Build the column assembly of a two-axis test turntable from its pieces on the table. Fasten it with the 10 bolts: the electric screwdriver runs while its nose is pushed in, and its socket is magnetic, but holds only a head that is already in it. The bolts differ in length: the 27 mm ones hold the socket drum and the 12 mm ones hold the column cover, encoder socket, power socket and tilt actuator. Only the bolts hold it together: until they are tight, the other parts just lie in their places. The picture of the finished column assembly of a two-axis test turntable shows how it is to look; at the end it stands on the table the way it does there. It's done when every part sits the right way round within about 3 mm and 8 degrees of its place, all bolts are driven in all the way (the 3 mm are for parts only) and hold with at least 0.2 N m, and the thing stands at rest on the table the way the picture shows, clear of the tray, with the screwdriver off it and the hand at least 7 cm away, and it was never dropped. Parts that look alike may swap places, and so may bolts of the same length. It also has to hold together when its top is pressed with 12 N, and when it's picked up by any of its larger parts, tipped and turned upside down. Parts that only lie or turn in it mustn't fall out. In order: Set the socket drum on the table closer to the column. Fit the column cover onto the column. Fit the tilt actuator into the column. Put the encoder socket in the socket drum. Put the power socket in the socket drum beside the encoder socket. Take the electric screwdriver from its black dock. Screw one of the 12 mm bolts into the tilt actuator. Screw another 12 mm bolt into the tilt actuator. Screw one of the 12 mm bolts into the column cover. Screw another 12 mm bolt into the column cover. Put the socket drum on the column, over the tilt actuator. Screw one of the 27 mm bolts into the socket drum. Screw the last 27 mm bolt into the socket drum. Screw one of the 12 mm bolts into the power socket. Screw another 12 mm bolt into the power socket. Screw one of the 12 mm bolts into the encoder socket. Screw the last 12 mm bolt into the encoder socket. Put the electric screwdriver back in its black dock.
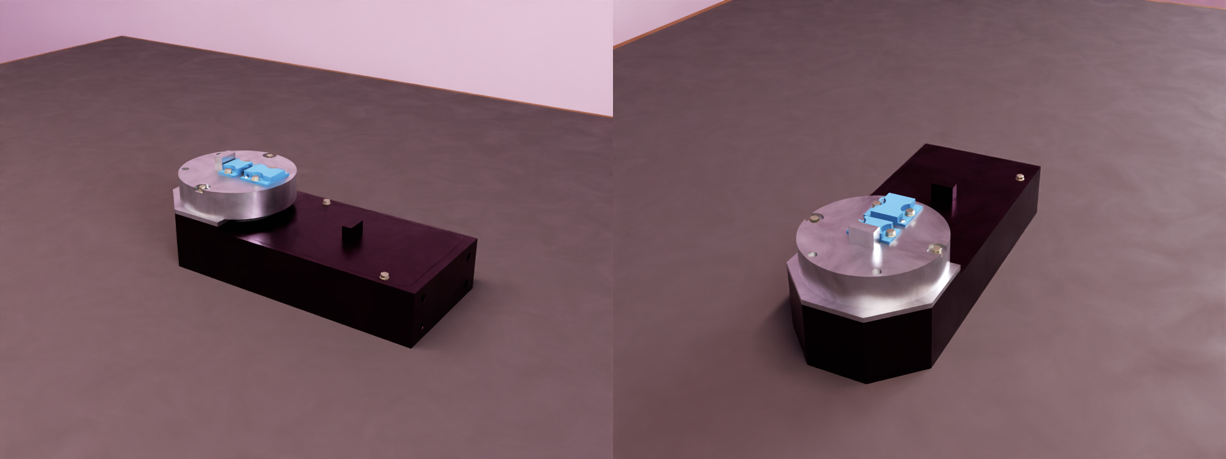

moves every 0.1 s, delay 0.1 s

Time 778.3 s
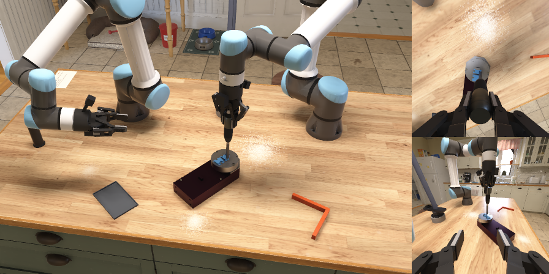C539 R430696508598517510510500401058 L518694505498600500577501437030

L497500501
L497500499
L499499498
L501499499
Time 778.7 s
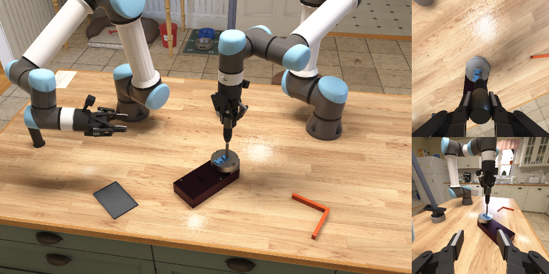C539 R430696508598517510510500401058 L517694505499600499577500437030

hold
hold
hold
hold
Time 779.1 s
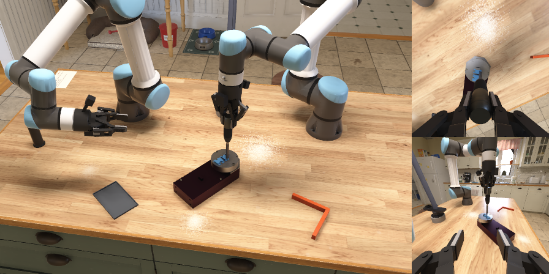C539 R430696508598517510510500401058 L517694505499600499577500437030

hold
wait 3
L500500500
L500502500
L501503500
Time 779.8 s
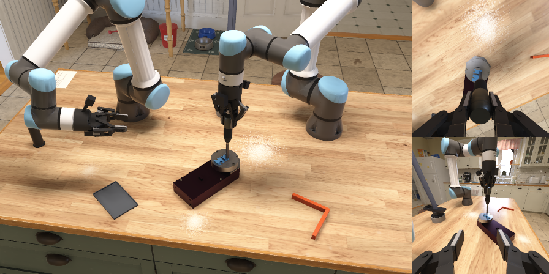C539 R430696508598517510510500401058 L517694505499600499577500437030

L501503500
L500503500
L500504500
L500504500
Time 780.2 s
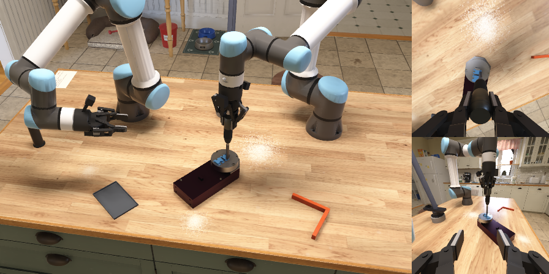C539 R430696508598517510510500401058 L517695505499600500577501437030

L501504500
hold
L500504500
hold
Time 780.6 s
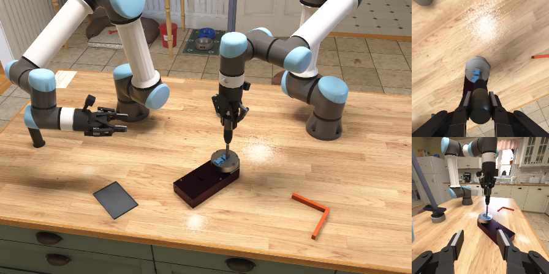C539 R430696508598517510510500401058 L517696505498600500577501437030

hold
hold
hold
hold
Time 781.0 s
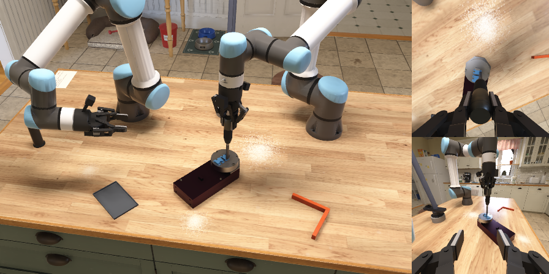C539 R430696508598517510510500401058 L517696505499600500577501437030

L500504500
hold
hold
hold
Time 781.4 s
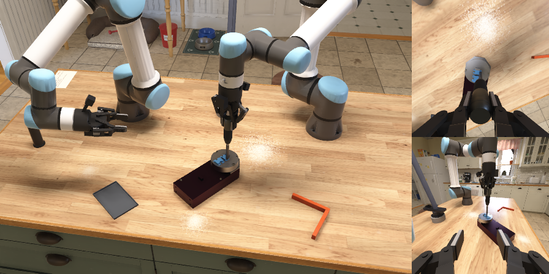C539 R430696508598517510510500401058 L517696505499600500577501437030

hold
L500504500
hold
hold
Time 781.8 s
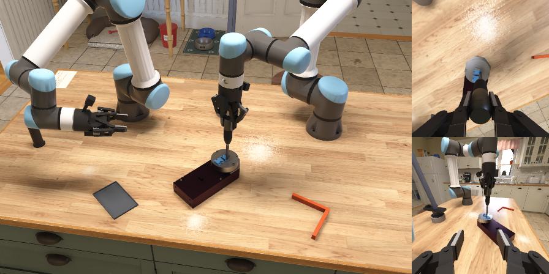C539 R430696508598517510510500401058 L517696505499600500577501437030

hold
hold
hold
hold
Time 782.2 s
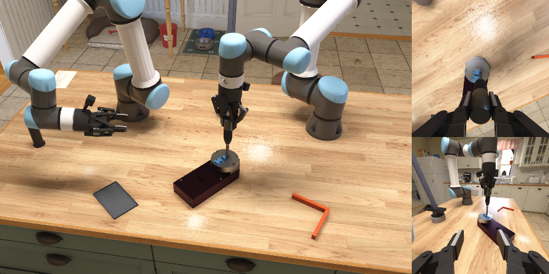C539 R430696508598517510510500401058 L517696505499600500577501437030

hold
hold
L501504500
hold
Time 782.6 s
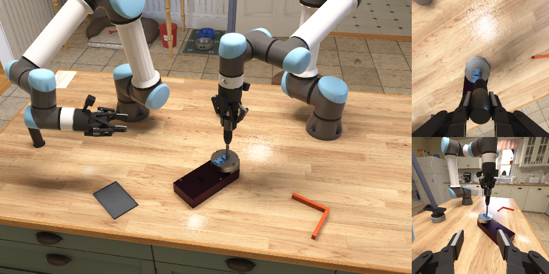C539 R430696508598517510510500401058 L517696505499600500577501437030

L500504500
hold
hold
hold
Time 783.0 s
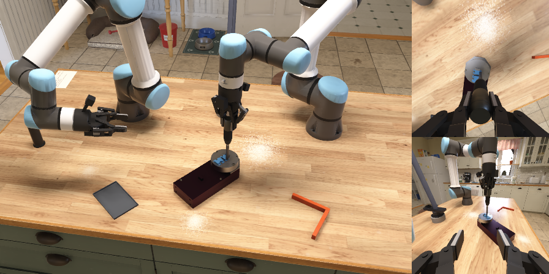C539 R430696508598517510510500401058 L517696505499600500577501437030

hold
hold
L500504501
hold
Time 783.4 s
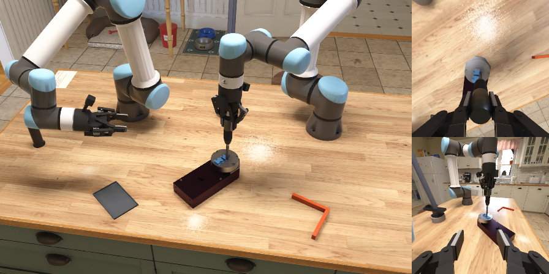C539 R430696508598517510510500401058 L517696505499600500577501437030

L500504501
hold
hold
hold
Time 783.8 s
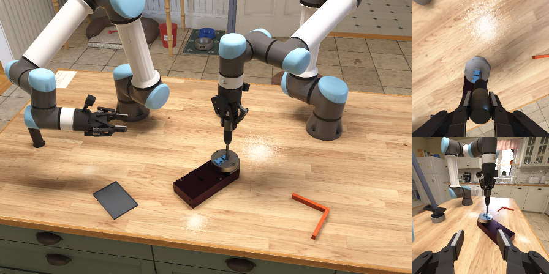C539 R430696508598517510510500401058 L517697505499600499577500437030

hold
hold
hold
hold
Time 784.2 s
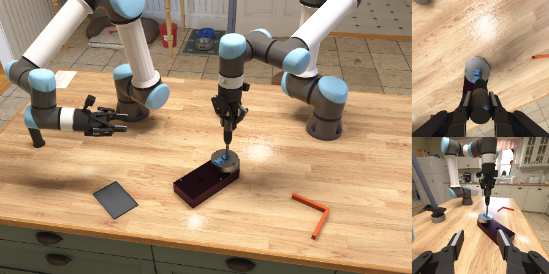C539 R430696508598517510510500401058 L517697505499600499577500437030

hold
hold
hold
hold
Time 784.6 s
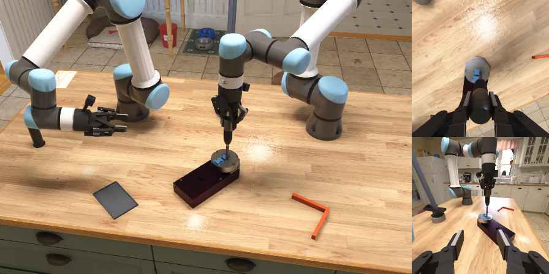C539 R430696508598517510510500401058 L517697505499600499577500437030

hold
hold
hold
hold
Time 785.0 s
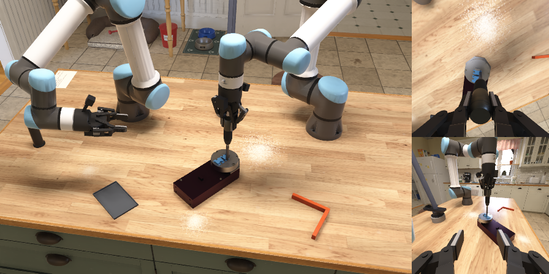C539 R430696508598517510510500401058 L517697505499600499577500437030

hold
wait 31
L501502500
L501498500
L500493501
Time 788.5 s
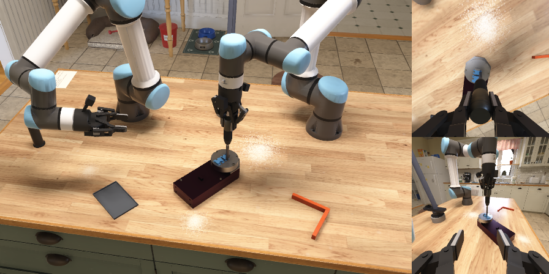C539 R430696508598517510510500401058 L517697505499600499577500437030

L496489501499502500500
L489486502500504500500
L476491503500508500500
L466497503500511500500
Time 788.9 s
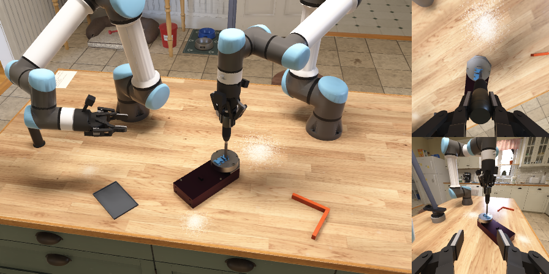C539 R430696508598517510510500401058 L515692506498600499575500434030

L459498503500513500500
L456497504500514501500
L454496503500514501500
L455495502500514501500
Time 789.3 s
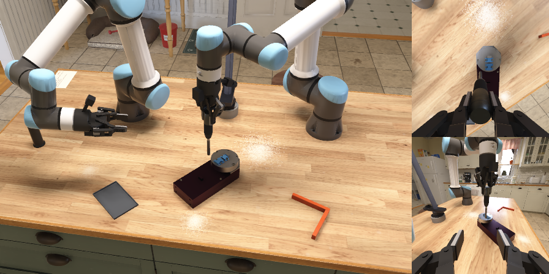C539 R430696508598517510511500401058 L498691507499600499562500421030

L455496501501514501500
L454497501500514501500
L455499502500514500500
L454499503500514501500
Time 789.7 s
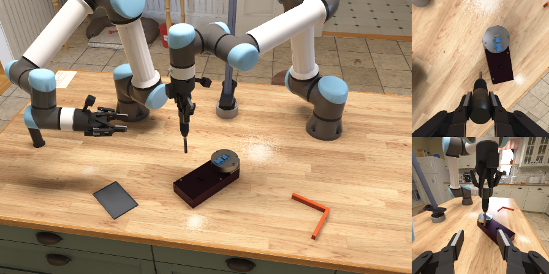C539 R430696508598517510510500401058 L478690508499600500543500410030

L455499503500514501500
L457497504500514501500
L461497503500513501500
L466498503500511501500
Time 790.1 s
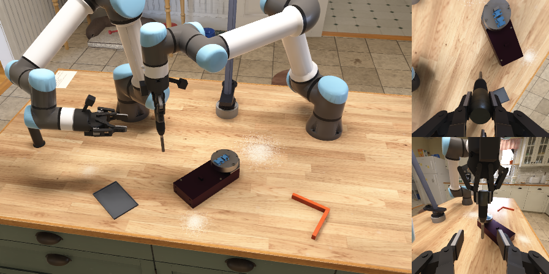C539 R430696508598517510511500401058 L458689509498600500522500403030

L475499502500508501500
L485498502500504501500
L493498500
hold
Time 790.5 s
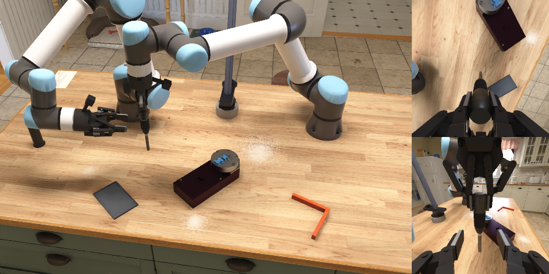C539 R430696508598517510510500401058 L446688510498600500510500401030

L501499500500500500500
hold
L500499500
hold
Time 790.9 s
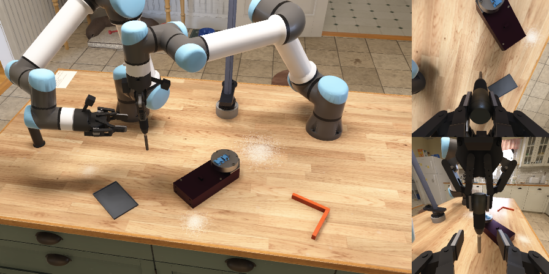C539 R430696508598517510510500401058 L446688510498600500510500400030

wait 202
R503500500
R509501502
R516502503500500501500
R523503504
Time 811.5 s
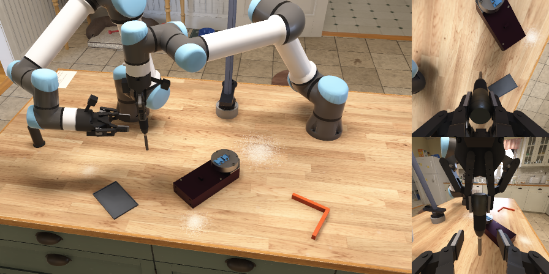C539 R433696509598517510511500401058 L446688510498600500510500400030

R527505505500501501500
R526506505
R521505503
R514503502500500501500
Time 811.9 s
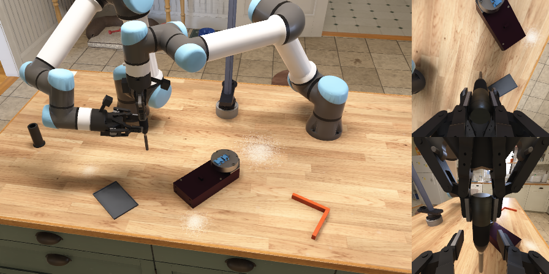C539 R444698511598518510510500401058 L446688510498600500510500400030

R508501501
hold
hold
R500500500500500500460
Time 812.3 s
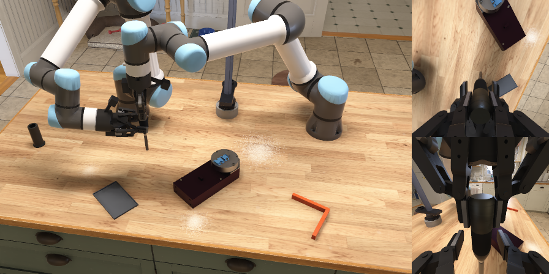C539 R447699511598519510510500401058 L446688510498600500510500400030

R500500500500500500460
R500500500500500500460
R500500501500500500469
hold
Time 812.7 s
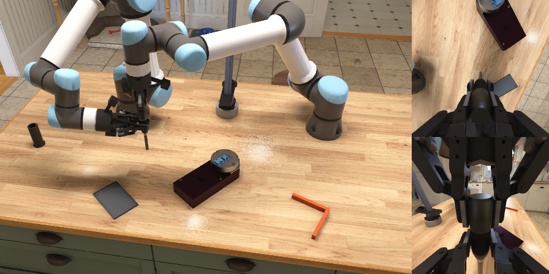C539 R447699511598519510510500400030 L446688511498600500510500400030

hold
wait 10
L500500499500500500522
hold
hold
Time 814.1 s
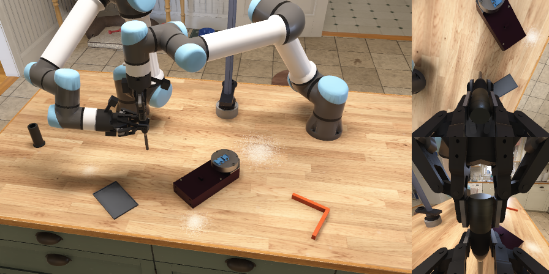C539 R447699511598519510510501401030 L446688510498600500510501400044

hold
L500497500
L500491499
L500483498
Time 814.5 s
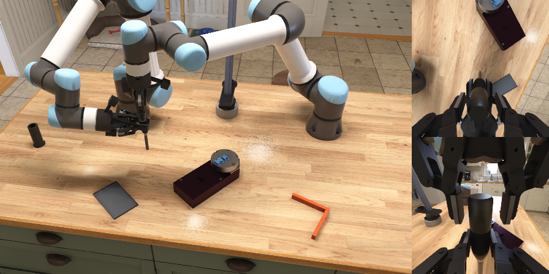C539 R447699511598519510510500401030 L446687510498600500510501400053

L501475498
L501470498
L500469499
R497499501500501500500 L500473500
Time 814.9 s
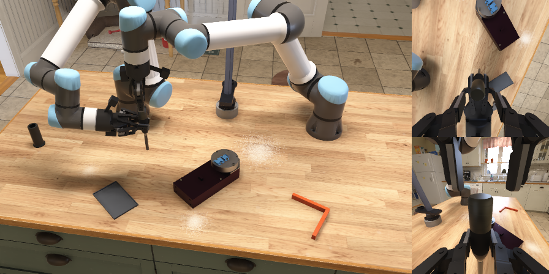C539 R447699511598519510510500401030 L446676509498600500510500400052

R492499502500503500500 L500480501
R482498505500506500500 L500489501
R470497509500509500500 L500496501
R462497513500511500500
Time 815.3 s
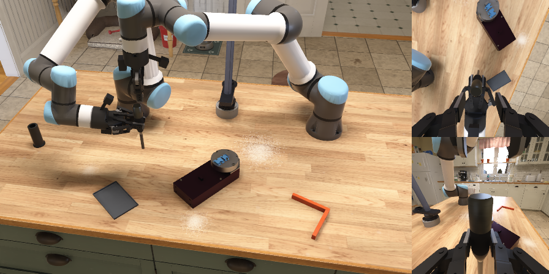C539 R441698513598519503503500400030 L446668510498600500510501400052

R459497513501512500500
R457498513501513500500
R456499515500513500500
R458500516500513500500
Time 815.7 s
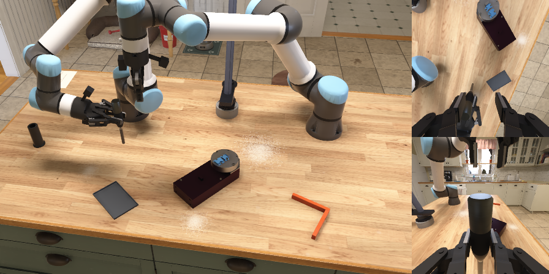C539 R422697519597519483482501402030 L446668510498600500510501400053

R458500514500513500500
R457499514500513500500
R458497513500513500500
R456497513500513500500
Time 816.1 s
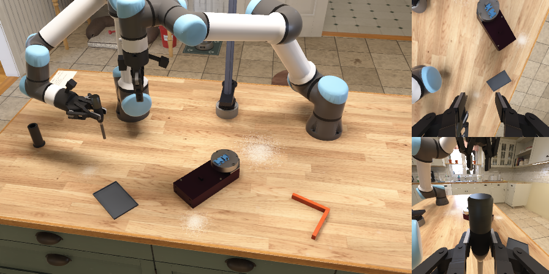C539 R403697525591519463462500407030 L446668510498600500510501400053

R455498514500513499500
R457499514500513499500
R458499515500514500500
R456499516500514500500
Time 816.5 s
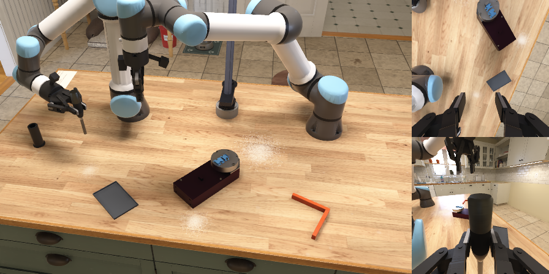C539 R384696531581518445444500417030 L446668510498600500510501400053

R456500516500513500500
R455500516500513500500
R454498516500514500500
R454497515500514499500
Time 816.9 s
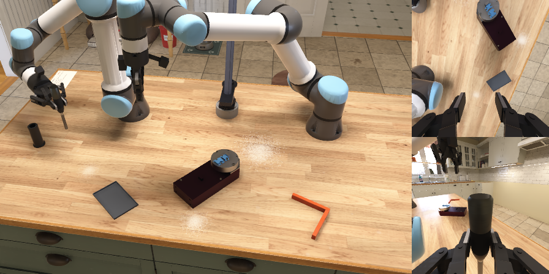C539 R364696539568519429428500431030 L446668510498600500510501400053

R455498514499514499500
R454499513499514500500
R455498513500514500500
R457498514500514500500
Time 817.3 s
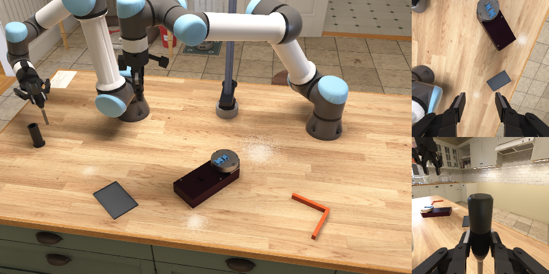C539 R344696545552518416415501448030 L446668510498600500510501400053

R461497514499514500500
R470500511499511500500
R482504506500506500500
R491505503500503500500
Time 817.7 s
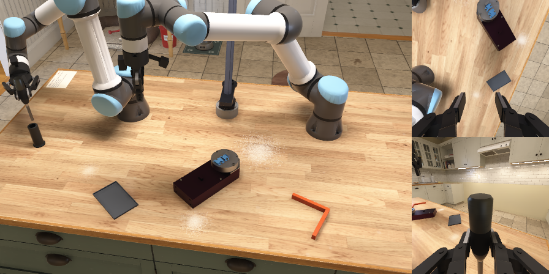C539 R329695550537517409407500463030 L446668510498600500510501400052

R497503501
hold
hold
hold
hold
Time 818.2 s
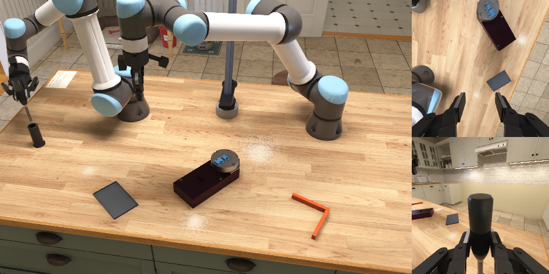C539 R328697551535517408407500465030 L446668510498600500510501400053

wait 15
R500500500
R500505499
R500512499
R500520499
